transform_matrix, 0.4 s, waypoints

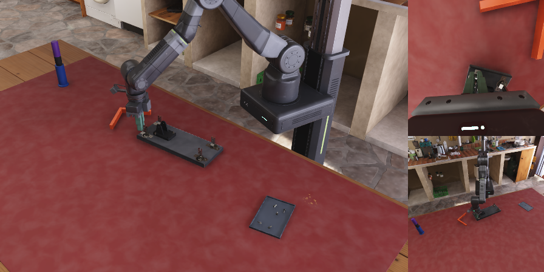R 622 -111 50, -2 3 -100, -69 -72 0, 6. Base. Camera 1079 1170 971, -40 -70 -59, -87 50 0
matrix: 0.721 -0.693 -0.024 0.622 -0.692 -0.721 0.025 -0.111 -0.034 -0.002 -0.999 0.050; gripper: 0.006
base: 0.000 0.000 0.000

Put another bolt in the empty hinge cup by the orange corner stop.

matrix: 0.721 -0.692 -0.024 0.621 -0.692 -0.722 0.024 -0.113 -0.034 -0.001 -0.999 0.040; gripper: 0.000
